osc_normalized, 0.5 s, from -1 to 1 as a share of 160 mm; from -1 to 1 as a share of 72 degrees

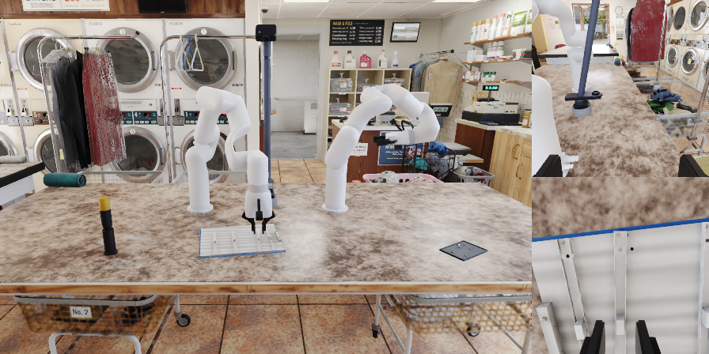R 436 -35 69, 0 0 -100, 4 -100 0, 26. L -136 575 301, -13 -98 -16, -99 13 0, 89. Camera 1715 -6 627, -96 0 -27, 0 100 0

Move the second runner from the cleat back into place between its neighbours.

[0.001, 0.000, -0.069, 0.000, 0.000, 0.000, 0.41, 0.001, 0.000, 0.000, 0.000, 0.000, 0.000, -1.00]
